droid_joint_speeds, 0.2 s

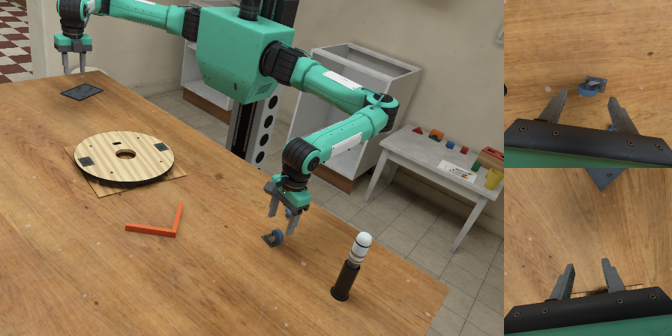R joints 94 53 -85 102 -87 97 -31, 587 -296 183, 0 1 -100, -98 17 0, 44. L joints 101 80 -108 87 -88 83 -8, 528 617 88, 0 -1 -100, -26 -96 1, 67. Torso joints 529. Base. Camera 1305 999 752, -71 -47 -52, -63 75 19

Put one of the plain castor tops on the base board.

[0.00, 0.00, 0.00, 0.00, 0.00, 0.00, 0.00, 0.60, 0.00, -0.01, 0.00, -0.01, 0.01, 0.00, 0.00, 0.42, 0.000, 0.000, 0.000, 0.00]
